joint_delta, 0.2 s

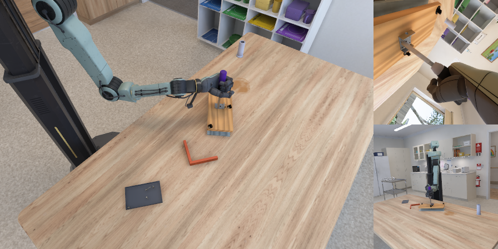R joints 32 11 98 47 -31 -135, 707 -321 203, 69 -72 -5, 72 69 -5, 0, tips 44 76 123, 27 49 77, 7 48 77, -13 45 71. Torso joints 603. Base. Camera 229 -986 945, 21 59 -78, 94 -34 0

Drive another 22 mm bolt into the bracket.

R499499493514509478500t500501499i501507493m499508495r500501497 B500500500
